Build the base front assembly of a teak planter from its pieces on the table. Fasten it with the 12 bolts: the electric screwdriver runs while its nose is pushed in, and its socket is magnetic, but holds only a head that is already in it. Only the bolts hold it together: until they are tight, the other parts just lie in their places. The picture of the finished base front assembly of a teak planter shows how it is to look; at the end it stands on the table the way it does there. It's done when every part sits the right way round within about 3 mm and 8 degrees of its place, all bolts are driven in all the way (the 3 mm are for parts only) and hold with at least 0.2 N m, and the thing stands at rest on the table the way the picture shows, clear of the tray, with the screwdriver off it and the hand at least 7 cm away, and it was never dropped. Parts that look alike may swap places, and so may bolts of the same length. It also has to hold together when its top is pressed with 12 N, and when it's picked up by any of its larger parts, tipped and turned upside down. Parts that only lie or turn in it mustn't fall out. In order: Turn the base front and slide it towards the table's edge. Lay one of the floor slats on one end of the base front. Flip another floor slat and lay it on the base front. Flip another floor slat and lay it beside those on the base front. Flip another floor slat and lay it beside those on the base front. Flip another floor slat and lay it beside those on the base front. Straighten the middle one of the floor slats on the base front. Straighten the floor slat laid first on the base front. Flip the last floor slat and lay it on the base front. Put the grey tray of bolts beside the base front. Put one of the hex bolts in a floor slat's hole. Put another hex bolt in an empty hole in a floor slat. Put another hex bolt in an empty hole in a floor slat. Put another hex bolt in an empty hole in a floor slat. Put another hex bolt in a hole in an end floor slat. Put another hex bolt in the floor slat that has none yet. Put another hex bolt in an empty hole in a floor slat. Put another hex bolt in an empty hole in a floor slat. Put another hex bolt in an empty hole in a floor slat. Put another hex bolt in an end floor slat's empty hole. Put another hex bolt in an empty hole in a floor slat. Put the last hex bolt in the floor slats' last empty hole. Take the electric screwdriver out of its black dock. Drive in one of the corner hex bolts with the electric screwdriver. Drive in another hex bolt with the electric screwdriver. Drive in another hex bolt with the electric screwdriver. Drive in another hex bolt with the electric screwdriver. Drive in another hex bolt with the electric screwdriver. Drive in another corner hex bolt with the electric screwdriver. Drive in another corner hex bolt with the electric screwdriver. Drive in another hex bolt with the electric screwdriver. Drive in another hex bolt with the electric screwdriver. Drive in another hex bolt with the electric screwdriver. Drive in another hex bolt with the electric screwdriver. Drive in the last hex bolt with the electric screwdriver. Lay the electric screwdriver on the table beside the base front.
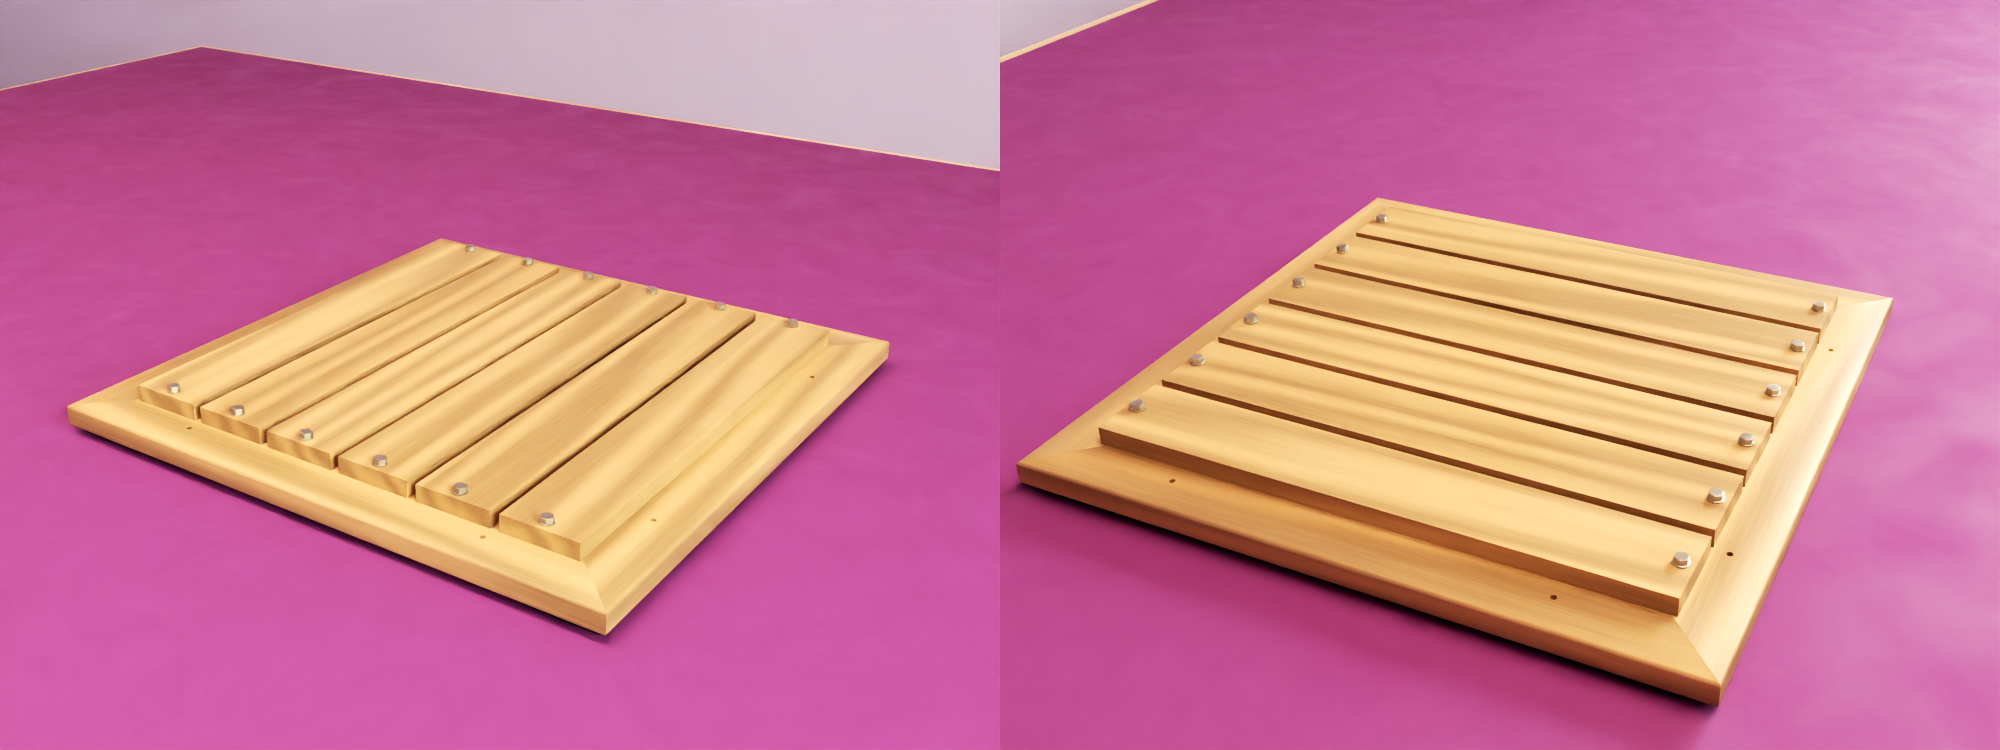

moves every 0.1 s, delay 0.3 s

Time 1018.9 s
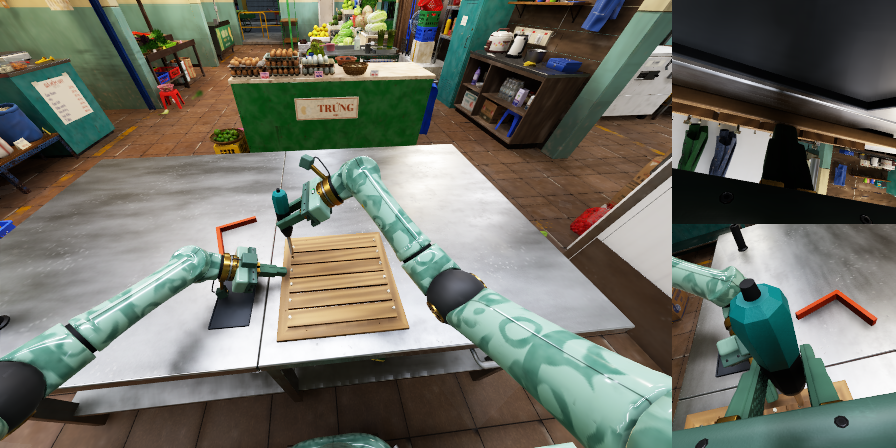C544 R461596348415552494494501600032e546589293 L461636333583551523474500596000e388589256 E494545

hold
hold
hold
hold
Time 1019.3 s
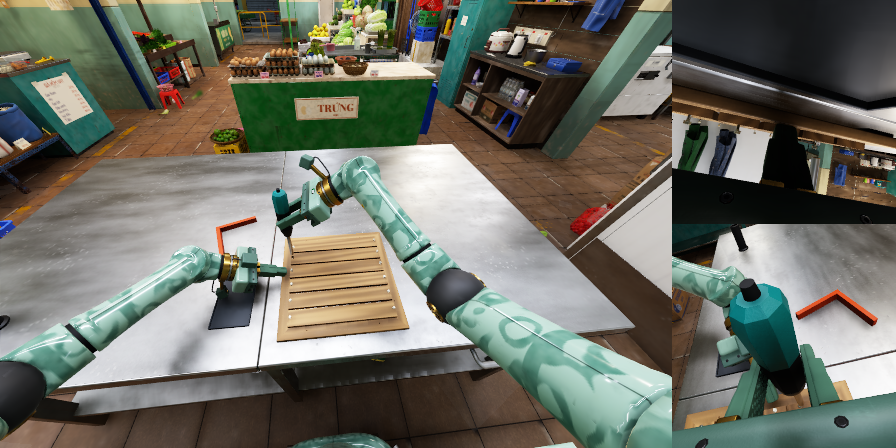C544 R461596348415552494494501600032e546589293 L461636333583551523474500596000e388589256 E494545

hold
hold
hold
hold
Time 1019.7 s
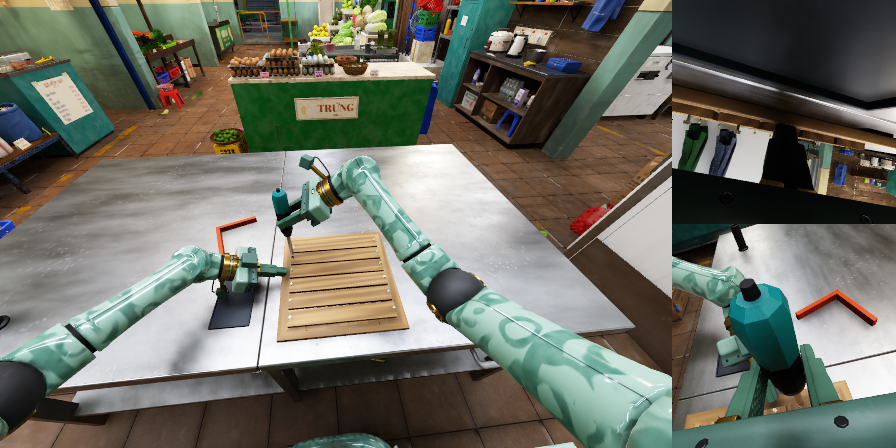C544 R461596348415552494494501600032e546589293 L461636333583551523474500596000e388589256 E494545

hold
hold
hold
hold
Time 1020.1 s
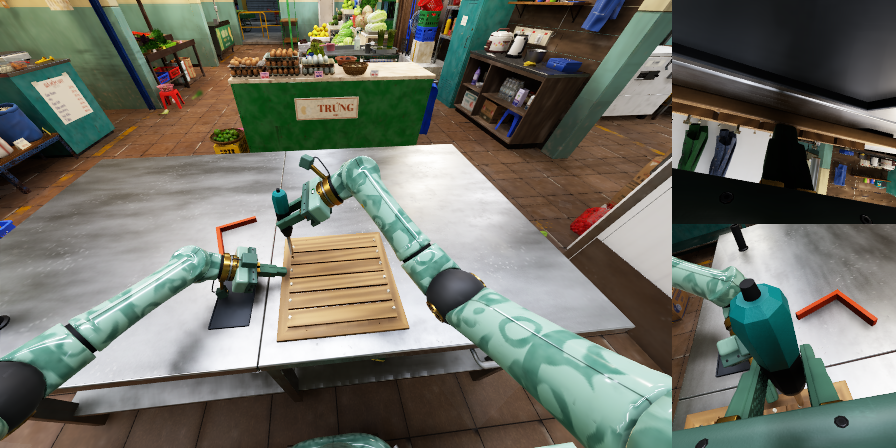C544 R461596348415552494493501600032e546589293 L461636333583551523474500596000e388589256 E494545

hold
hold
hold
hold
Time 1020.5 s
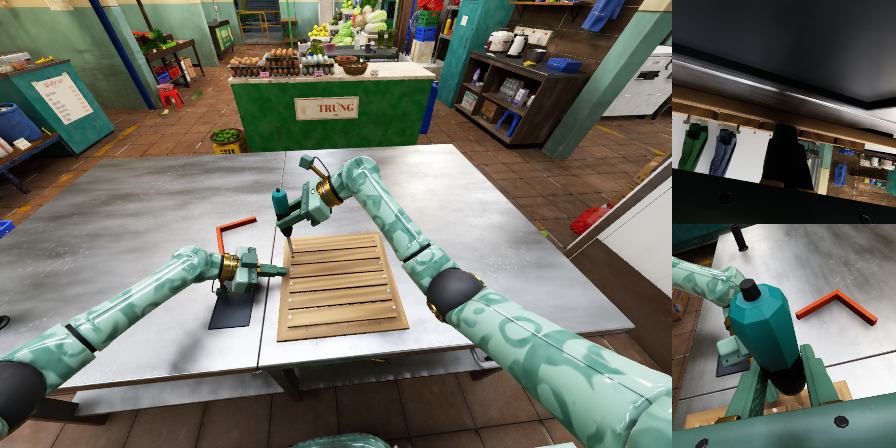C544 R461596348415552494494501600032e546589293 L461636333583551523474500596000e388589256 E494545

hold
hold
hold
hold
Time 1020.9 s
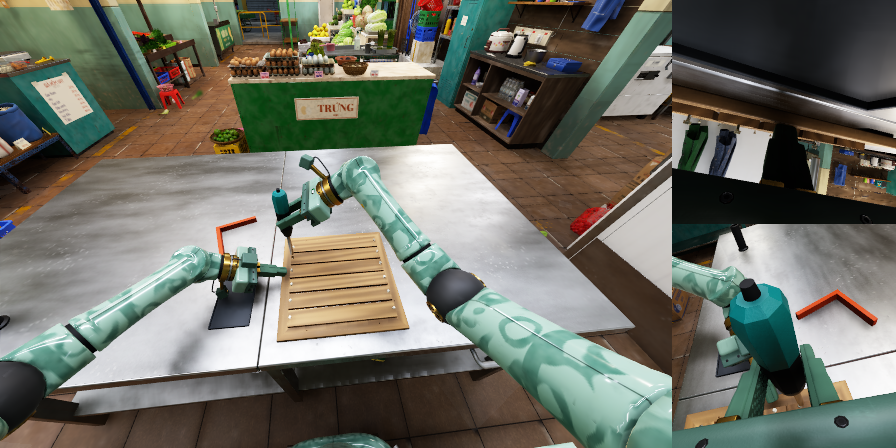C544 R461596348415552494494501600032e546589293 L461636333583551523474500596000e388589256 E494545

R500499499
R501502498
R501505498
R501506498
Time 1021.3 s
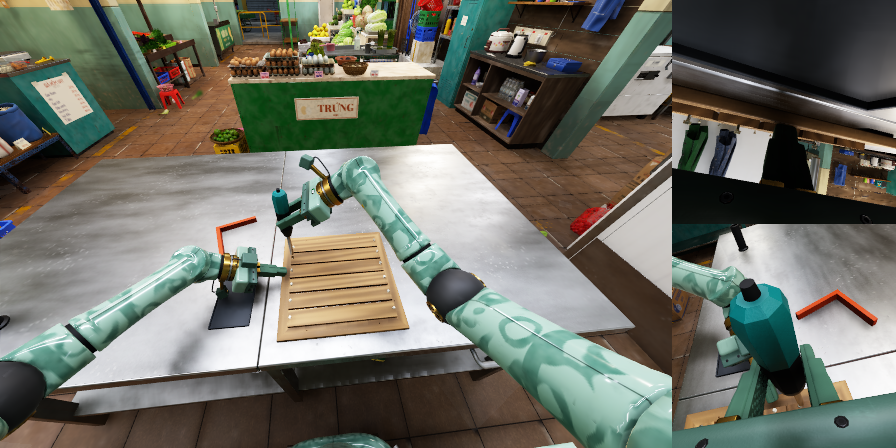C544 R461596348415552494494501600032e546589293 L461636333583551523474500596000e388589256 E494545

R501506497
R501506498
R501507499
R500506500
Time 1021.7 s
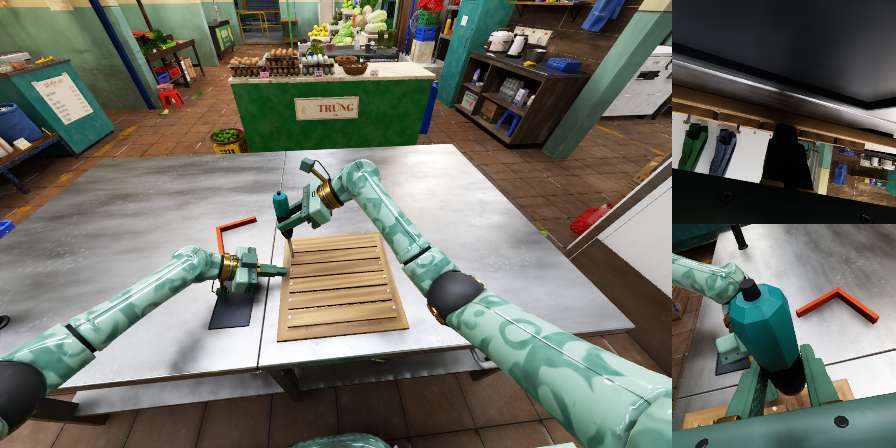C544 R461598347415552494493501600032e547590292 L461636333583551523474500596000e388589256 E494545

hold
R500505500
hold
R500505500
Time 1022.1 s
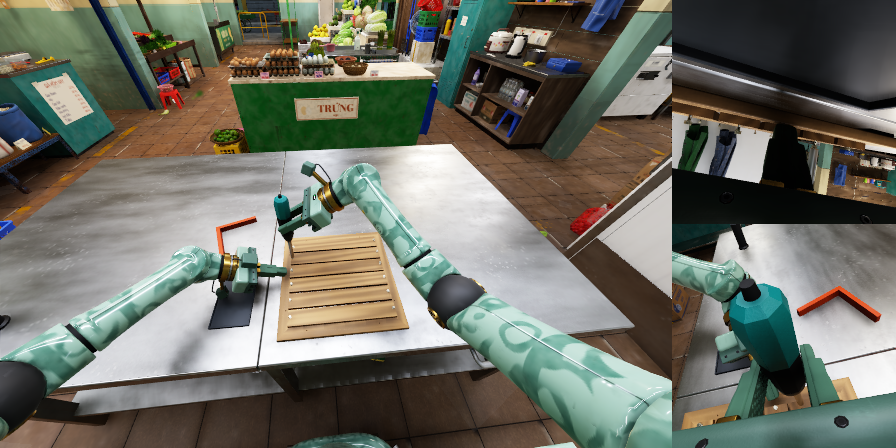C544 R461600347414551494494501600032e547591292 L461636333583551523474500596000e388589256 E494545

R501505500
R501505500
R501505500
R501506500
